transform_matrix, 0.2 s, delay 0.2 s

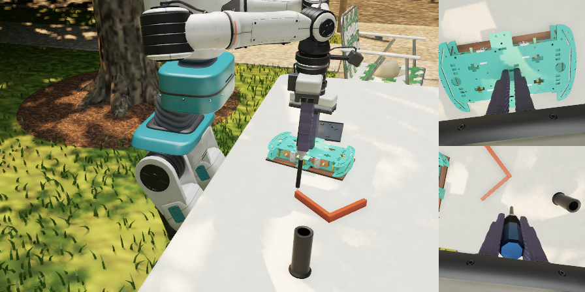R 399 -332 222, -1 0 -100, 0 -100 0, 28. L 394 -20 58, 0 0 -100, -97 26 0, 9. Base. Camera 451 -1186 658, -25 85 -47, 96 27 -1
right matrix: 1.000 -0.001 -0.006 0.399 -0.001 -1.000 -0.002 -0.332 -0.006 0.002 -1.000 0.222; gripper: 0.028
left matrix: -0.257 -0.966 0.000 0.394 -0.966 0.257 0.000 -0.020 0.000 0.000 -1.000 0.058; gripper: 0.009
base: 0.000 0.000 0.000

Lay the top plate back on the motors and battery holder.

right matrix: 1.000 -0.001 -0.006 0.399 -0.001 -1.000 -0.002 -0.331 -0.006 0.002 -1.000 0.223; gripper: 0.018
left matrix: -0.258 -0.966 -0.001 0.394 -0.966 0.258 -0.001 -0.020 0.001 0.000 -1.000 0.059; gripper: 0.017
